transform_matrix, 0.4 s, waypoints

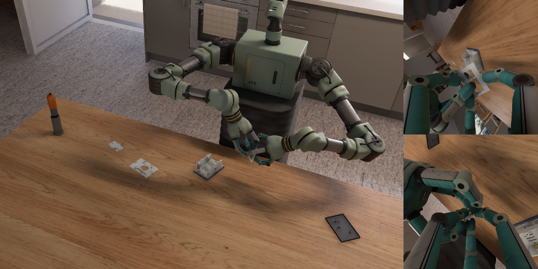R 401 56 140, -2 50 -87, 1 -87 -50, 11, tips 0 -12 147, 12 7 148, -12 8 147. L 402 61 129, 0 -82 -58, -1 58 -82, 40, tips 0 31 134, 21 -15 131, -21 -14 131. Base. Camera 1614 310 1158, -74 -28 -61, -39 92 4
right matrix: 1.000 0.008 -0.020 0.401 0.017 -0.867 0.498 0.056 -0.013 -0.499 -0.867 0.140; gripper: 0.011; thumb: 0.000 -0.012 0.147; index: 0.012 0.007 0.148; middle: -0.012 0.008 0.147
left matrix: -1.000 -0.009 0.001 0.402 -0.005 0.577 -0.817 0.061 0.007 -0.817 -0.577 0.129; gripper: 0.040; thumb: 0.000 0.031 0.134; index: 0.021 -0.015 0.131; middle: -0.021 -0.014 0.131
base: 0.000 0.000 0.000

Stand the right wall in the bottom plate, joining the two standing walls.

right matrix: 1.000 0.009 -0.020 0.401 0.017 -0.867 0.499 0.056 -0.013 -0.499 -0.866 0.140; gripper: 0.000; thumb: 0.000 -0.009 0.147; index: 0.005 0.003 0.147; middle: -0.013 0.007 0.146
left matrix: -1.000 -0.008 0.000 0.402 -0.005 0.577 -0.817 0.060 0.007 -0.817 -0.577 0.129; gripper: 0.025; thumb: 0.000 0.024 0.130; index: 0.019 -0.011 0.129; middle: -0.018 -0.011 0.129
